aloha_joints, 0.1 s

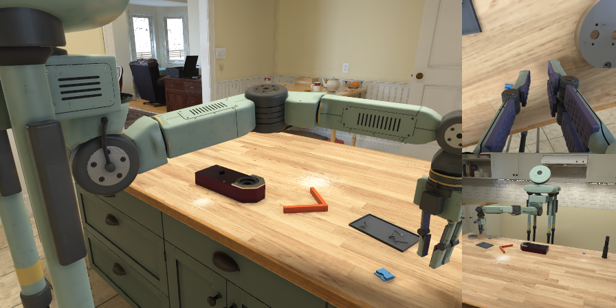R joints 12 99 96 70 79 87 -61, 655 -458 835, 0 0 -100, -35 -94 0, 22. Torso joints 621. Base. Camera -2 -534 1222, 69 65 -32, 68 -73 -1
[0.207, 1.732, 1.684, 1.227, 1.377, 1.521, -1.059, 0.18, 0.621, 0.000, 0.000, 0.000]

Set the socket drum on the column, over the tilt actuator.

[0.207, 1.732, 1.684, 1.227, 1.378, 1.521, -1.059, 0.18, 0.621, 0.001, -0.034, 0.000]
